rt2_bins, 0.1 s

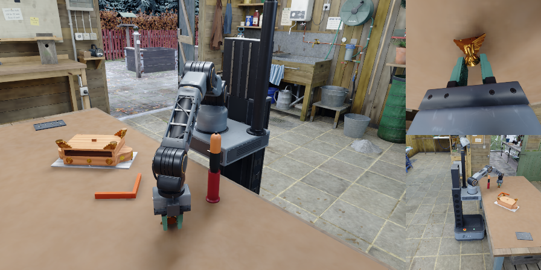R 545 332 39, -1 -1 -100, -86 52 0, 28. Base. Camera 903 812 549, -64 -66 -39, -73 69 3

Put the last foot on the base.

0 128 128 130 128 128 128 184 128 128 128
